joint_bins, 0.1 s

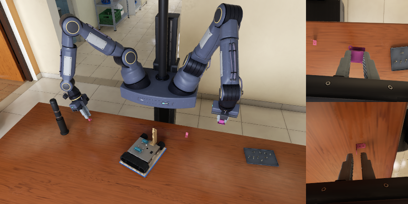R joints 35 34 -17 114 20 33 29, 301 -382 45, 3 34 -94, -100 9 0, 14. L joints 2 20 -23 110 -22 63 -13, 315 367 188, -33 3 -94, 7 100 0, 22. Torso joints 536. Base. Camera 1143 244 915, -76 -20 -62, -24 97 -1

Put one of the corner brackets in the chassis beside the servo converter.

128 128 128 128 128 128 128 33 120 130 132 128 130 131 137 1 128 128 128 128
